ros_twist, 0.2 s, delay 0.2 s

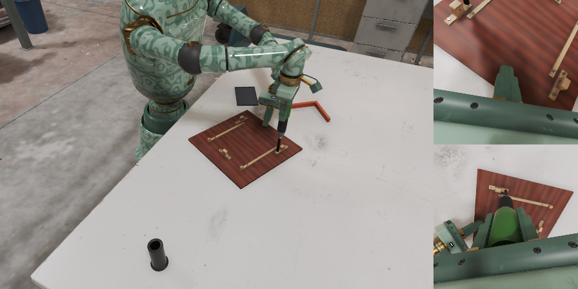R 662 -246 185, 1 0 -100, 0 -100 0, 37. L 572 -124 23, -1 -71 -70, -100 1 0, 0. Base. Camera 815 -1074 792, -32 66 -68, 90 44 0

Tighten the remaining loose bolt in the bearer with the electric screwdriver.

right_twist: {linear: {x: 0.000, y: 0.002, z: -0.013}, angular: {x: 0.00, y: 0.00, z: 0.00}}
right_gripper: {position: 0.001}
left_twist: {linear: {x: 0.000, y: 0.000, z: 0.000}, angular: {x: 0.00, y: 0.00, z: 0.00}}
left_gripper: {position: 0.000}
cmd_vel: {linear: {x: 0.000, y: 0.000}, angular: {z: 0.00}}
